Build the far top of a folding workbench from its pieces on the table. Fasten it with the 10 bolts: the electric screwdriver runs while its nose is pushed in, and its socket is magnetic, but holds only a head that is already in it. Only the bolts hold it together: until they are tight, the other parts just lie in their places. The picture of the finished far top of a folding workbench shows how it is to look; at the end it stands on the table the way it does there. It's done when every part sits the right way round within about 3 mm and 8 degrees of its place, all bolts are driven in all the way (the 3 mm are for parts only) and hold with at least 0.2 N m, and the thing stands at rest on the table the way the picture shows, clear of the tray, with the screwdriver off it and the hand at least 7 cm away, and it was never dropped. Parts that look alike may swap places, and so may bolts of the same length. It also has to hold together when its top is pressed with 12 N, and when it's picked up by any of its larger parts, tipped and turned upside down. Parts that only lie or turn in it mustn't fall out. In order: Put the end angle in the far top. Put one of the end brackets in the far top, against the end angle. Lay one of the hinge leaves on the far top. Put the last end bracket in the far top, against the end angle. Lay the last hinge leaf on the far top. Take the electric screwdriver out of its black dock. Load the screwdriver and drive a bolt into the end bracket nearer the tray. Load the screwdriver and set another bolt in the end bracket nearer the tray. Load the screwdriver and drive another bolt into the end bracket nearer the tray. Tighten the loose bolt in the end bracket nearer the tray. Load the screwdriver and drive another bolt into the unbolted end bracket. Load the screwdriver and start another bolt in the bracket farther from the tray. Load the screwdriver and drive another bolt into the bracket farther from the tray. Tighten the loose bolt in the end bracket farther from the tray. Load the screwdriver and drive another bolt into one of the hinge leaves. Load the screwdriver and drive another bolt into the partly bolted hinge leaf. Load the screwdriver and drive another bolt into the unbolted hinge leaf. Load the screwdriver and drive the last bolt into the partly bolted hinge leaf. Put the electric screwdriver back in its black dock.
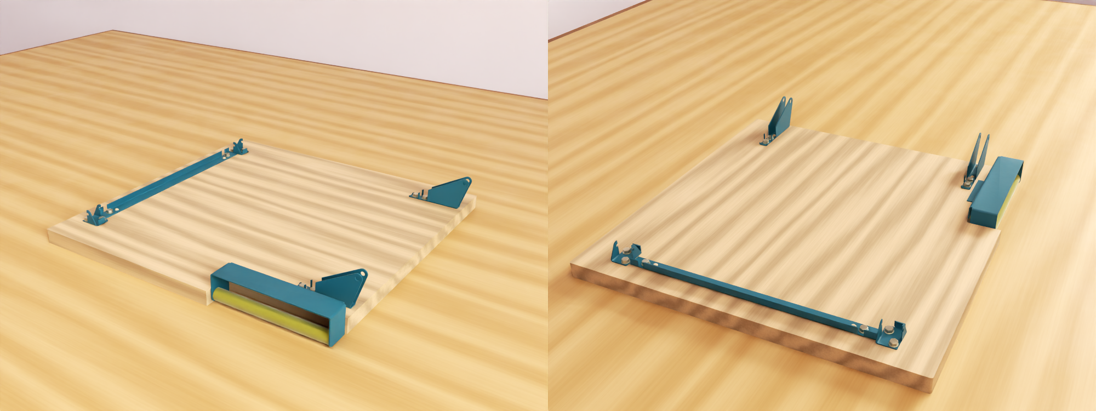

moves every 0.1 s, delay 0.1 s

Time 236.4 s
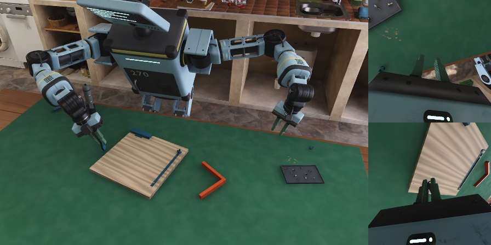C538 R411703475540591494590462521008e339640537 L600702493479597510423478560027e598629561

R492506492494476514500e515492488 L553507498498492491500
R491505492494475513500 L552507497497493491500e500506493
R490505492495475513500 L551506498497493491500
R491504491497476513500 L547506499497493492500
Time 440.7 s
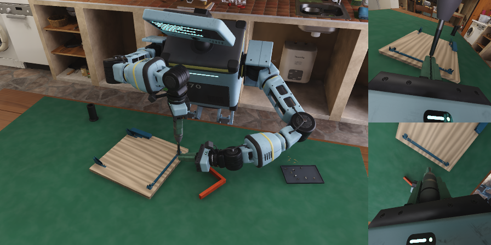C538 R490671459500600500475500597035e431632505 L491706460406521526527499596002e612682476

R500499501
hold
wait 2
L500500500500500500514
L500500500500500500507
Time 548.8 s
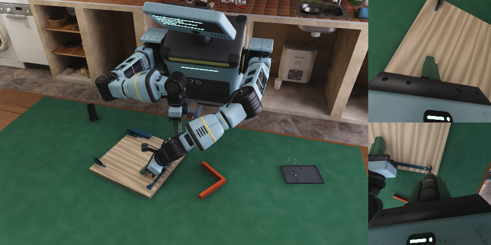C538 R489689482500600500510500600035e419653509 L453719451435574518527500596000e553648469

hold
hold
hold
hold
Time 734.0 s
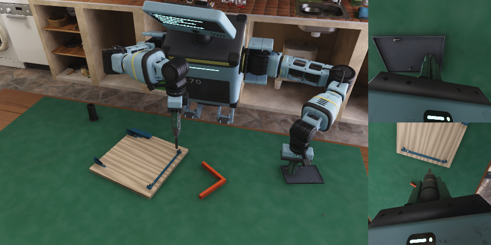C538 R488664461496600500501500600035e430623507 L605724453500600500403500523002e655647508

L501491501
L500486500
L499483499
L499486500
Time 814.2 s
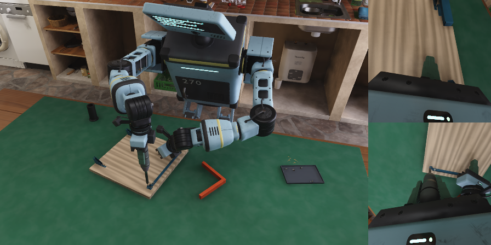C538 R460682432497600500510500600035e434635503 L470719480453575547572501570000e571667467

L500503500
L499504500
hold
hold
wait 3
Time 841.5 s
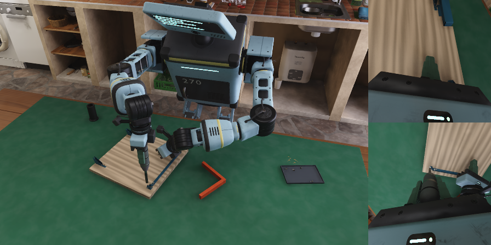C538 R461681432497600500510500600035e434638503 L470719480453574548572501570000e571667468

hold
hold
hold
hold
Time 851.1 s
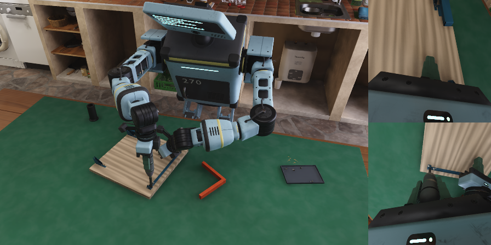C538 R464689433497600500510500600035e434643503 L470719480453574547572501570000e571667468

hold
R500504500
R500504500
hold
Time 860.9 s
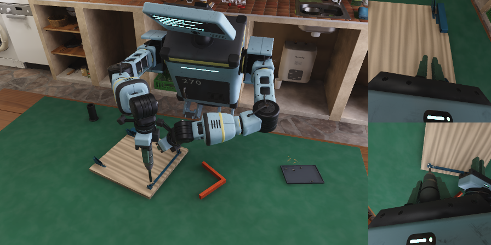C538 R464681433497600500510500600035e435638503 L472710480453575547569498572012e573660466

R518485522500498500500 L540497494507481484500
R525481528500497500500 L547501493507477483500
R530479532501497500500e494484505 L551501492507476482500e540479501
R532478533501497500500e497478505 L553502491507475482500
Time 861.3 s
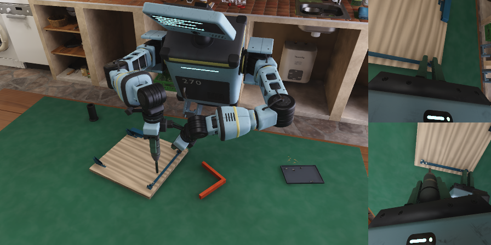C538 R474674444497600500506501600035e431634505 L491708477459581541540476589012e592650465

R530478532501497500500e500476505 L553502491506474482500e539480507
R526482527 L552502491506474483500
R520488522501499500500 L552505493506473483500
R514488514500498499500e502489502 L549499491504473484500
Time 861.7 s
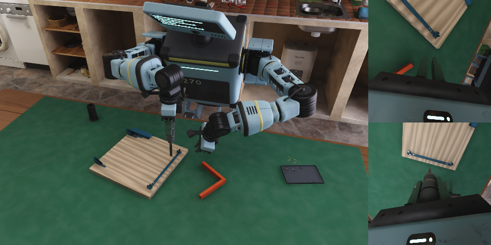C538 R484667455496600500503500600035e431628506 L512709474465587535500463593012e605644468

R508494510 L549499492504472484500
R503497505e501494502 L550500491503472485500e533486517
L552503491503472486500
L553502492502471486500
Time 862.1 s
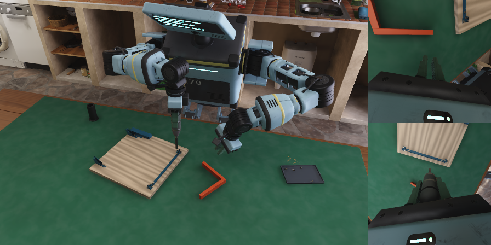C538 R489664460497600500501500600035e431624507 L534709470473593526453463580012e621638475

L552500491501471487500e533493524
L553500492501471488500
L553500492500470488500
L553500493500470489500
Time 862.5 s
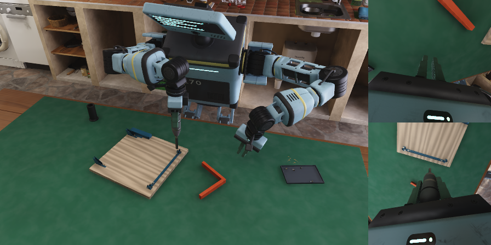C538 R489664460497600500501500600035e431623507 L561709466482597517414476544012e640637489

L552499492499470490500
L551499492498470490500
L551499492498470490500
L551499492497470491500
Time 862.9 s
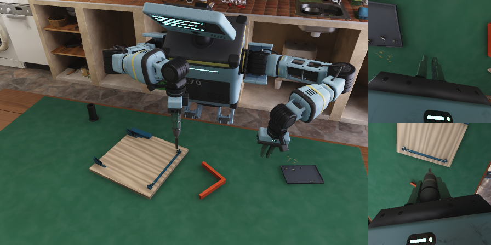C538 R489664460497600500501500600035e431623507 L581709463489599510401488505012e650640500

L550500493496471492500
L543503495496475494500
L534507495497480496500
L522511495498487497500
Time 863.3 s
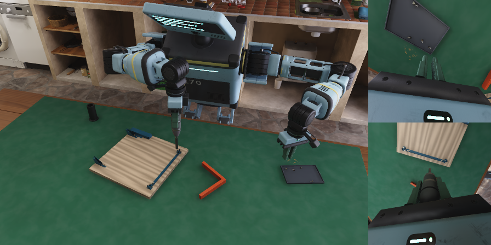C538 R489664460497600500501500600035e431623507 L602709460497600502407498463012e658646514

L511515496499493498500
L504514498
L500510499
L500505499
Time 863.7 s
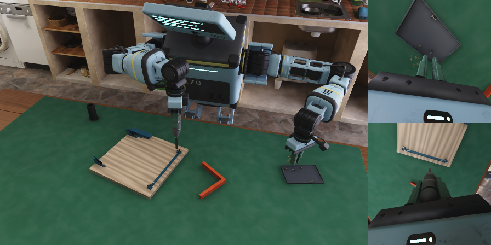C538 R489664460497600500501500600035e431623507 L609715459500600500413500451012e659647516

L500502500
hold
hold
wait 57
L500501499500499500503
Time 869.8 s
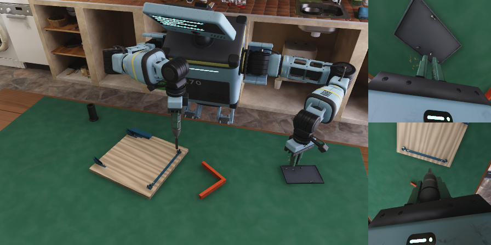C538 R489664460497600500501500600035e431623507 L609717459500600500413500451012e658647516

L500503498
L500506497499500500496
L501510496499499501500
L501511497
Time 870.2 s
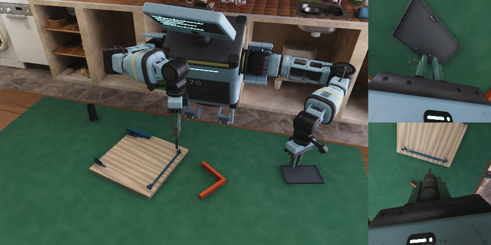C538 R489664460497600500501500600035e431623507 L609718458500600499413500451011e658647515

L500511498
L500508498
L500505499
L500503500
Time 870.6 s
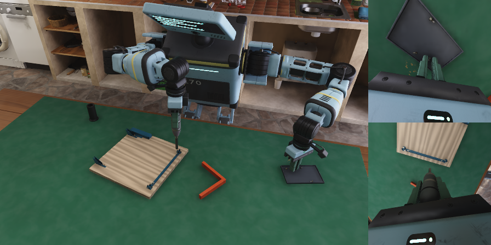C538 R489664460497600500501500600035e431623507 L609723457499600499414499450011e658647514

L500502500
hold
L500501500
hold
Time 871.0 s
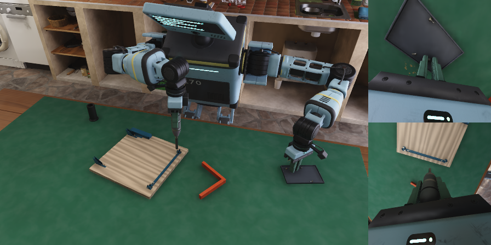C538 R489664460497600500501500600035e431623507 L609724456499600499414499450011e657647513

hold
L500500500500500500489
hold
hold
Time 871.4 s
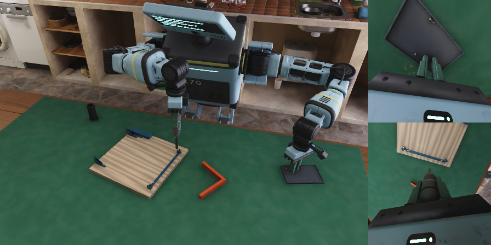C538 R489664460497600500501500600035e431623507 L609724456499600499414499450010e657647513

hold
L500500500500502500500
L500501500499507500500
L500501499499513500500
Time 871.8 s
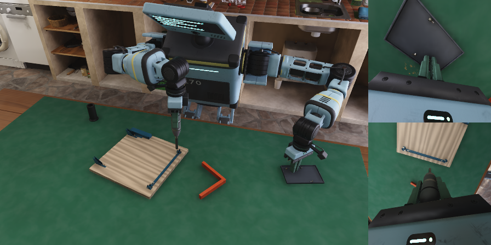C538 R489664460497600500501500600035e431623507 L609724456499600499413499451006e657647513

L500501498500520500500
L500501497500524500500
L500501497499524500500
L500501498499520500500
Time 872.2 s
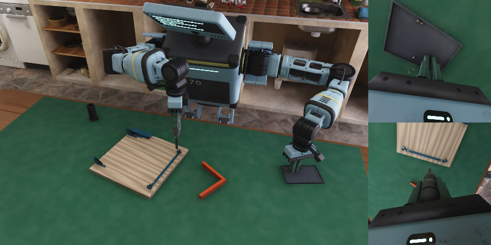C538 R489664460497600500501500600035e431623507 L608724456499600499403499477006e657647513

L501501498499514500500
L501501498500508500514
L501501498500503500505
hold
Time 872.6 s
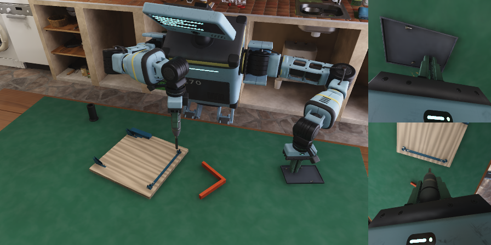C538 R489664460497600500501500600035e431623507 L608724455499600499400499499007e657647512

hold
hold
hold
L499499500
L499495500
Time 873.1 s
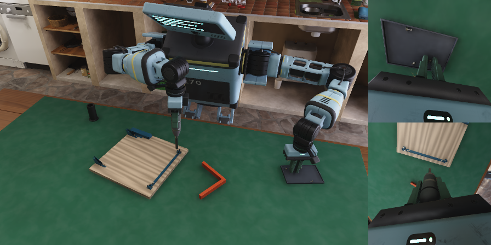C538 R489664460497600500501500600035e431623507 L609724455499600499400499500011e657647512

L499492502500500500503
L499492506500500500503
L499494508500500500496
L500496507
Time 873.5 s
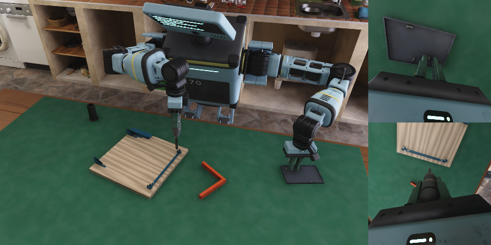C538 R489664460497600500501500600035e431623507 L608720457499600499400499500011e658648514

L500497504
hold
hold
hold
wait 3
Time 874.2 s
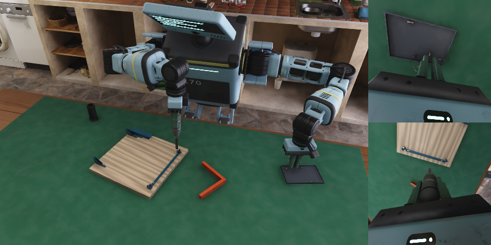C538 R489664460497600500501500600035e431623507 L608720458499600499400499500010e658648515

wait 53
L500500500500500500503
L500501501500500500503
L500503501500500499496
L501506501
L501507501
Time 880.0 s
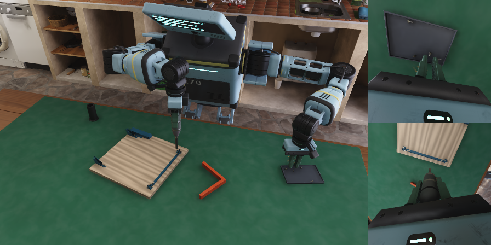C538 R489664460497600500501500600035e431623507 L608720458500600499400500500009e658648515

L500506501501500500500
L500504501
L500503500
L500502500
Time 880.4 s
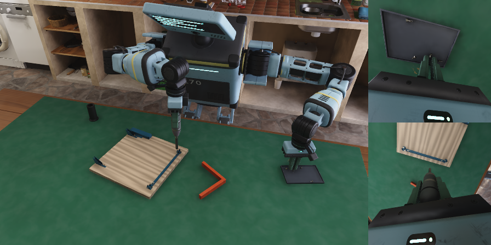C538 R489664460497600500501500600035e431623507 L608723459500600500400500500008e658648514

L500502501
hold
L500501500
L500501499
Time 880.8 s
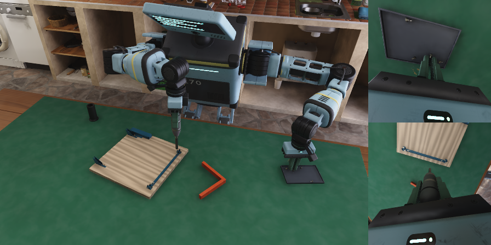C538 R489664460497600500501500600035e431623507 L608724459500600500400500500008e658648514

hold
hold
L500501500500500500493
hold
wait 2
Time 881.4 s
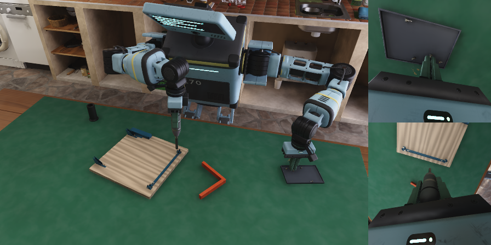C538 R489664460497600500501500600035e431623507 L608724459500600500400500500002e658648514

hold
L500498500
L500494500
L501487500
L501483500
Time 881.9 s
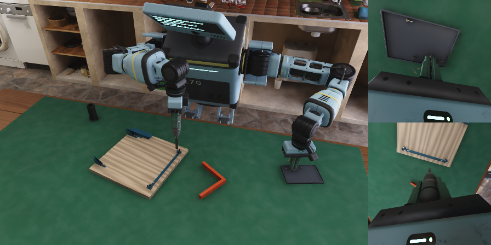C538 R489664460497600500501500600035e431623507 L608722459500600500400500500002e658648514

L500485500
L500490500
hold
L500499500
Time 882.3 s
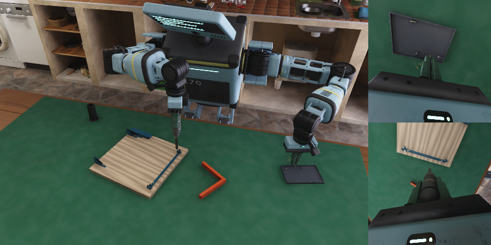C538 R489664460497600500501500600035e431623507 L609716459500600500400500500002e658648516

hold
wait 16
L500497500
R500500500500498500500 L499492500
R500500500500496500500 L495489500500502501500
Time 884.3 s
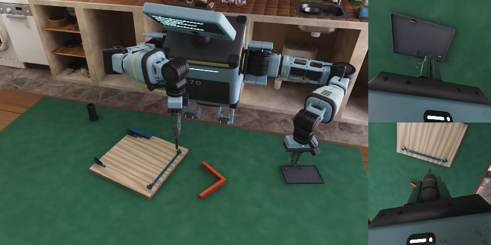C538 R489664460497600500501500600035e431623507 L609715459500600500400500500002e658648516

R500499499500494500500 L489489500500505503500
R500499499500492500500 L477491500501511508500
R500500500500490500500 L464494500502518513500
R499500500500489500500 L454496500502523516500
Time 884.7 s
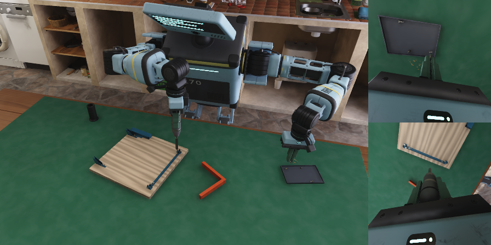C538 R489664460497600500490500600035e431624507 L601711459492600502401491512002e658647514

R499499499500488500500 L448497502500525518500e490492480
R500499499500488500500 L445497502498525520500
R501500499500488500500 L444497501496525521500
R500501499500489500500 L444497501495525522500
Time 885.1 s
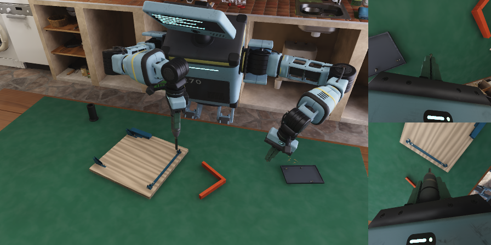C538 R488665459497600500472500596035e431624507 L578710459467594509419466548002e653644506

R500499499500490500500 L444496500493524522500e484499477
R500498500500492500500 L444497499491523523500
R500498500500493500500 L444497498489522523500
R500499500500495500500 L445496497488520523500
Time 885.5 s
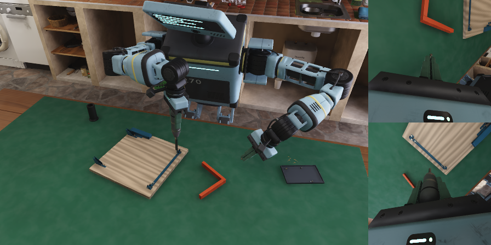C538 R488665459497600499459500591035e431624507 L553708459442580516456453577002e646644495

R500499500500497500500 L445494496487519524500e478515477
L446494498485518525500
L447493500484516525500
L448492499483514525500
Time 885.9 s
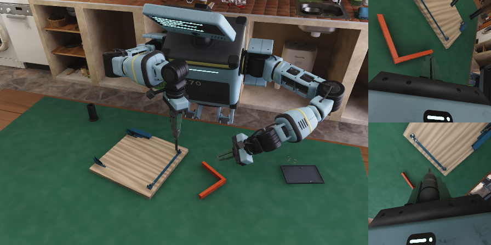C538 R488665459497600499455499589035e431626507 L528706458422559522498463593002e636652485

L448494499482513525500
L449496500482511523500
L451498503484507520500e469534492
L458501505489504514500
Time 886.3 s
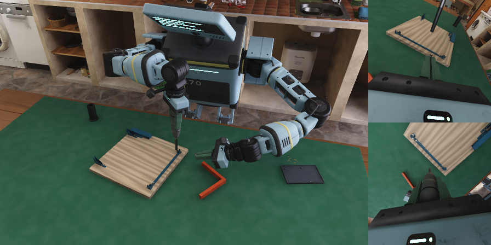C538 R488665459497600499455499589035e431626507 L505704458410535525524492597002e624667479

L468506506495502507500
L478507505
L487503503499500501500
L494502502
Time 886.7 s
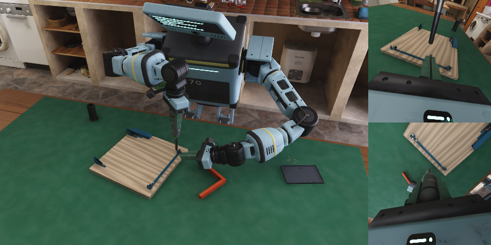C538 R488665459497600499455499589035e431625507 L492705460407528526527502596002e613675476

hold
L499500500
hold
hold
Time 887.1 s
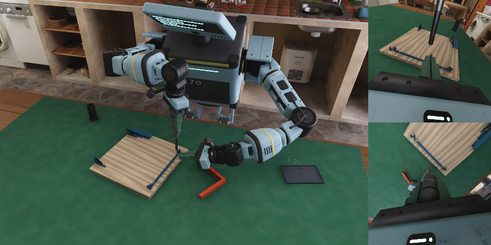C538 R488665459497600499455499589035e431625507 L491706460407528526527502596002e612676476

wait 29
R501499500
R502500501
R503503501
R503505501500501500500
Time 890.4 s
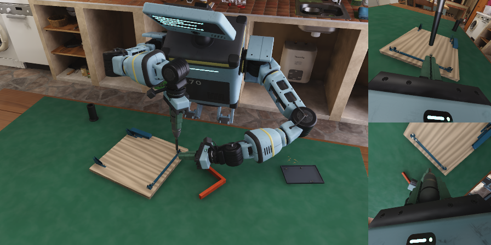C538 R489665459497600499455499589035e431625507 L491706460407528526527502596002e612676476

R504507502
R504507503500501500500
R503507502
R501506500500501500500 L501499500
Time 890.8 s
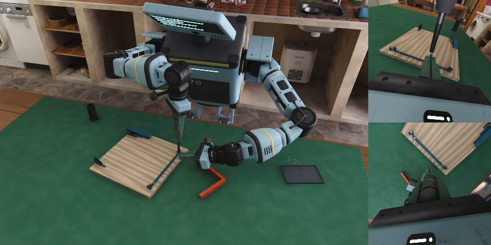C538 R491668460497600499456500590035e432627506 L491706460407528526527502596002e612676476

R500505500
R500503500
hold
hold
hold
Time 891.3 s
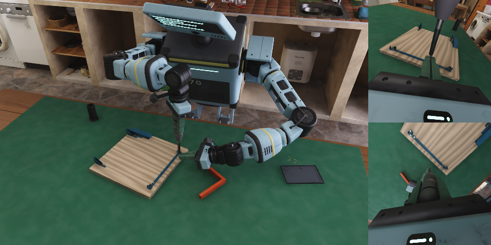C538 R491670460497600499457500590035e431628506 L492706460408528526527502596002e612676476

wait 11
R501501501
R502501501
R502500501500497500500
R501500500500493500500
